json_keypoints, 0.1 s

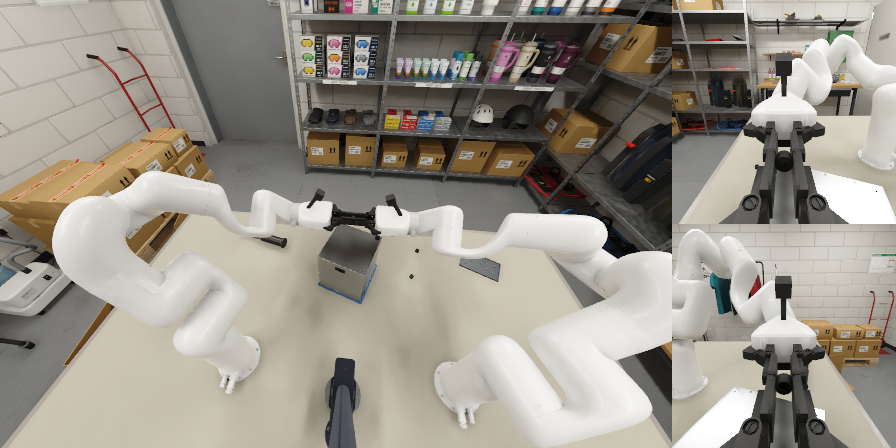R 442 -15 1040, 0 100 0, 100 0 0, 15. L 442 36 1041, 0 -100 0, -100 0 0, 16. Camera -81 9 1568, 68 8 -73, 11 -99 0
{"right": {"points": [441.7, -134.5, 1039.6, 424.1, -14.5, 1040.0, 459.1, -14.5, 1039.9]}, "left": {"points": [441.2, 156.2, 1040.9, 423.7, 36.1, 1040.8, 459.4, 36.2, 1040.9]}}

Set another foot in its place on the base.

{"right": {"points": [441.6, -134.5, 1039.7, 427.2, -14.5, 1040.1, 456.4, -14.5, 1040.0]}, "left": {"points": [440.3, 156.1, 1041.0, 415.7, 36.0, 1040.8, 465.5, 36.1, 1040.9]}}
